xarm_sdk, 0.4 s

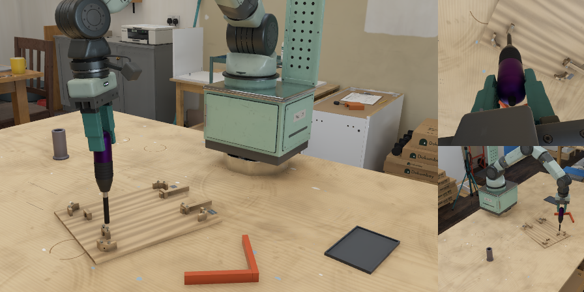R 567 -13 218, -4 8 -100, -93 -38 0, 34. Camera 1094 614 485, -78 -53 -33, -57 82 2
arm.set_servo_cartesian([566.6, -13.4, 218.2, 179.8, 5.2, -67.9])
arm.set_gripper_position(311)

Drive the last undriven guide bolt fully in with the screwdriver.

arm.set_servo_cartesian([566.1, -13.4, 212.3, 179.7, 5.3, -67.9])
arm.set_gripper_position(0)
